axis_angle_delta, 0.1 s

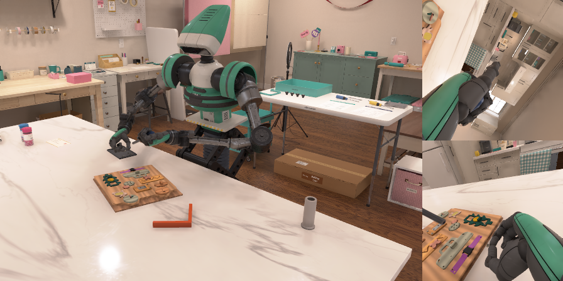R 489 -107 76, 14 76 -64, 99 -10 9, 0, tips 18 39 106, 19 51 108, 7 45 66, -10 42 58, -22 41 53. L 554 111 272, 55 -39 74, -83 -15 53, 0, tips 66 -95 79, 22 -37 74, 5 -36 73, -11 -29 66, -28 -39 71. Base. Camera 1405 1267 713, -70 -63 -34, -68 74 2

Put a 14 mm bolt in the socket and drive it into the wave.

right position: 0.0 0.0 0.0; gripper: 0.0; thumb: 0.1 0.3 -0.2; index: 0.0 -0.3 -0.1; middle: 0.0 0.0 0.0; ring: 0.0 0.0 0.0; little: 0.0 0.0 0.0
left position: -0.1 -0.2 -0.1; rotation: 0.06 0.79 0.61 0.8; thumb: -0.1 0.0 0.0; index: 0.0 -0.2 -0.5; middle: 0.0 -0.2 -0.7; ring: 0.0 -0.3 -0.5; little: 0.0 -0.1 -0.2
